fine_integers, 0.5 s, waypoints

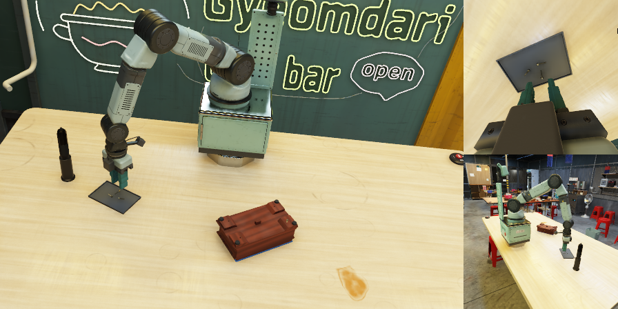R 292 -368 812, -2 1 -100, -60 -80 0, 30. Camera 1511 -35 1917, -79 2 -61, -4 99 9
29246,-36806,81205,-29716,9958,324,3022

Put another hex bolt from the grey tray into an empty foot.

29149,-37366,78910,-29633,10385,103,3022
